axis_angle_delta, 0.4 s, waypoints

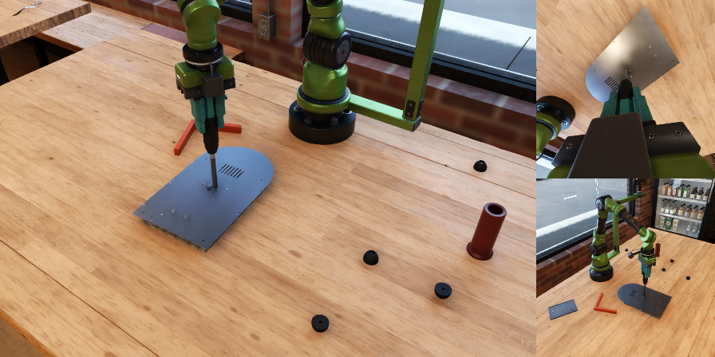R 375 -36 197, 0 0 -100, 89 -46 0, 28. Camera 968 527 720, -63 -45 -63, -58 81 0

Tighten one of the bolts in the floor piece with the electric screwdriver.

position: 0.0 0.0 -0.6; rotation: -0.94 -0.01 -0.34 0.1; gripper: 0.0
